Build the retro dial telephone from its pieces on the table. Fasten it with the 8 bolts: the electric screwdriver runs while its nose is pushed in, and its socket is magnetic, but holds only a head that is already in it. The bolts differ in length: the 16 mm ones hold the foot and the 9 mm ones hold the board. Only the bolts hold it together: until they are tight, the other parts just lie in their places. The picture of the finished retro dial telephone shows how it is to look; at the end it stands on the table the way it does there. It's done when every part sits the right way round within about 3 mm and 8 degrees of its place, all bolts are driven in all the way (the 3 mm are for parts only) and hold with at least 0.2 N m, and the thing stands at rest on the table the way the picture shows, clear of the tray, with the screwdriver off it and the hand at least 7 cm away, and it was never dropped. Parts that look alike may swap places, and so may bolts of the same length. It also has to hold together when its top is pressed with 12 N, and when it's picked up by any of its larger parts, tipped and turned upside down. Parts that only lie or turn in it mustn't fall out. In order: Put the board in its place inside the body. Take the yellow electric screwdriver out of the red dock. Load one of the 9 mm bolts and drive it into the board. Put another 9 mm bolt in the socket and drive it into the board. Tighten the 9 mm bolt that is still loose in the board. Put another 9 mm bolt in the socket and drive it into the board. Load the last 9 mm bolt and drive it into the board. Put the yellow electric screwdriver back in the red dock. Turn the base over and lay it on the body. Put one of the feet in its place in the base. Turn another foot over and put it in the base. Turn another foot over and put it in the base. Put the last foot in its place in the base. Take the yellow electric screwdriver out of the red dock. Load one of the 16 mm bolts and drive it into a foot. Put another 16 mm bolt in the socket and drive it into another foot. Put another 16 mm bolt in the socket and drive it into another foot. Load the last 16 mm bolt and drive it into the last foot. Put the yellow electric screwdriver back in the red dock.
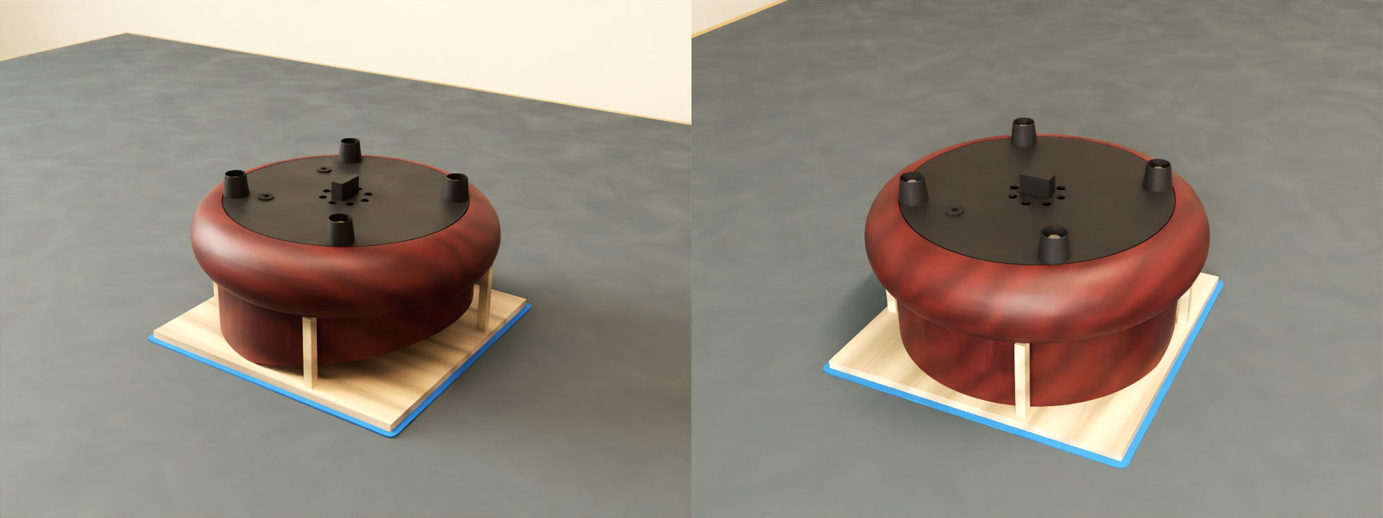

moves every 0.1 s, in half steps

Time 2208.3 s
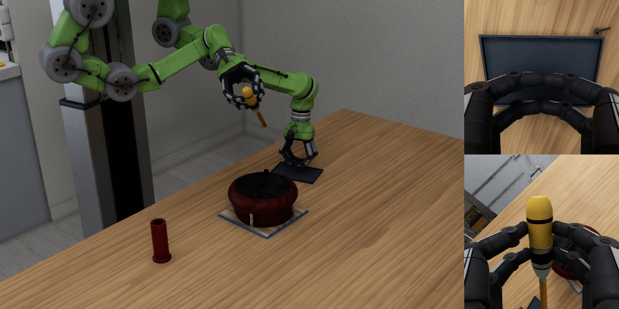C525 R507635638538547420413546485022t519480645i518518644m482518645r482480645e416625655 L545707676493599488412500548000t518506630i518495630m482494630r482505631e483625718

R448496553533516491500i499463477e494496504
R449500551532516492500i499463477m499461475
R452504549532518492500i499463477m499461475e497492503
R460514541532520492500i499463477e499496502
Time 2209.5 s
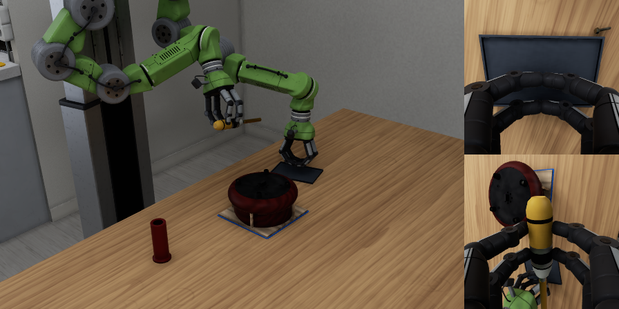C525 R491662656521587454432546556022t519480645i518518644m482518645r482480645e410626652 L545707676493599488412500548000t518506630i518495630m482494630r482505631e483626718

R494570504529524500500i499463478m499461476r499538479
R496568505526524501500i499463478m499461476r499538479
R496568505526524501500r499538478
R494568504526526501500r499538478
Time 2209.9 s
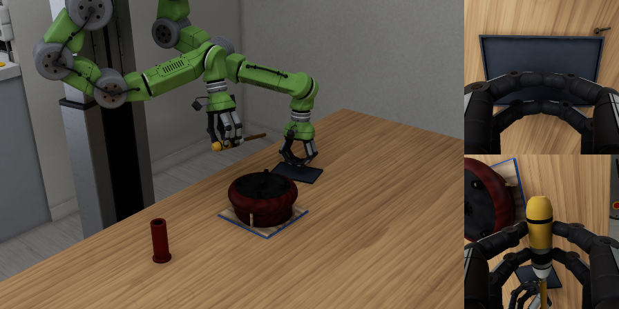C525 R490678657513595470444532576022t519480645i518518644m482518645r482480645e410629651 L545707676493599488412500548000t518506630i518495630m482494630r482505631e483626718

R497568503525526502500r499538478
R497568503524526504500i499463478m499461476
R495570502524526504500i499463478m499461476
R496566500523524503500i499463478m499461476
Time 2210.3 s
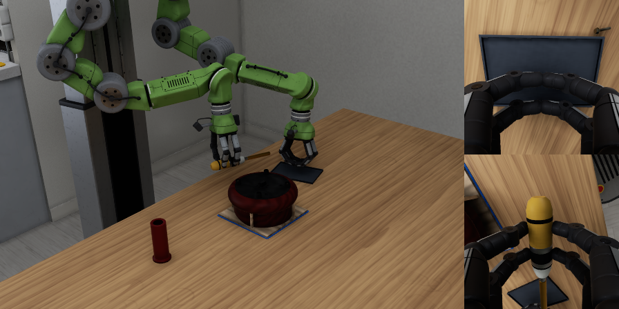C525 R490694658505599486461514591022t519480645i518518644m482518645r482480645e411632650 L545707676493599488412500548000t518506630i518495630m482494630r482505631e483626718

R496558498520522504500i499463478m499461476
R498542499515518505500i499463478m499461476
R497528501510512502500i499463478m499461476
R497514503506506501500i499463478m499461476
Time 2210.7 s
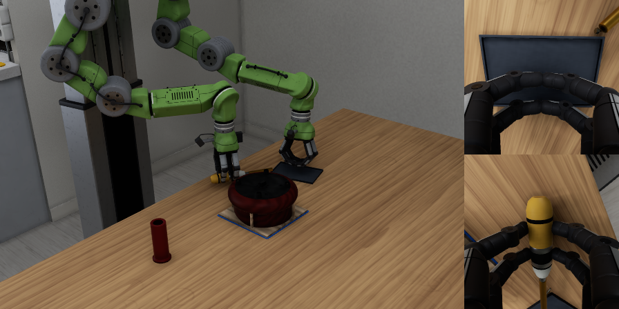C525 R489705658500600498473502596022t519480645i518518644m482518645r482480645e413634650 L545707676493599488412500548000t518506630i518495630m482494630r482505631e483626718

Ri499463478m499461476
Ri499463478m499461476
R498498499i499463478m499461476
Ri499463478m499461476
Ri499463478m499461476
Ri499463478m499461476
Ri499463478m499461476
Ri499463478m499461476r499539478
Ri499463478m499461476r499539478
Ri499463478m499461476r499539478
Ri499463478m499461476r499539478
Ri499463478m499461476r499539478
Ri499463478m499461476r499539478
Ri499463478m499461476r499539478
Ri499463478m499461476r499539478
Ri499463478m499461476r499539478
Ri499463478m499461476r499539478
Ri499463478m499461476r499539478
Rt500526487i499463478m499461476r499539478
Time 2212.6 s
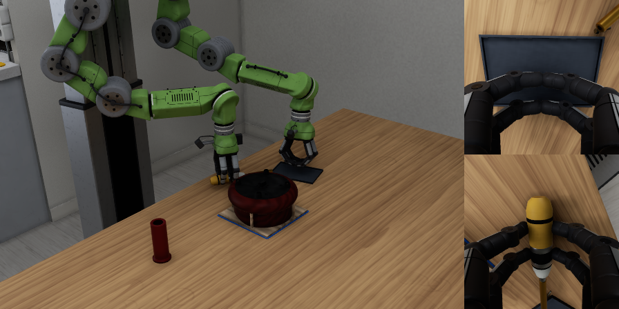C525 R489706658500600499474501597022t519480645i518518644m482518645r482480645e413634650 L545707676493599488412500548000t518506630i518495630m482494630r482505631e483626718

Ri499463478m499461476r499539478 L497502501
Ri499463478m499461476r499539478 L497508501
Ri499463478m499461476r499539478 L497516501
Ri499463478m499461476r499539478 L498520499
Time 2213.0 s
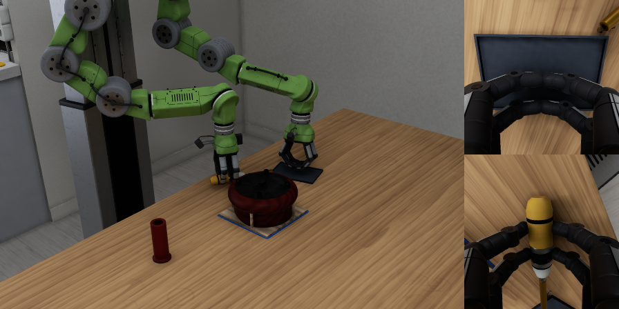C525 R489706658500600499474501597022t519480645i518518644m482518645r482480645e413634650 L545710676493599488412500548000t518506630i518495630m482494630r482505631e483627718

Ri499463478m499461476r499539478 L497518501
Ri499463478m499461476r499539478 L498510504
Ri499463478m499461476r499539478 L501502507
Ri499463478m499461476r499539478 L502500510
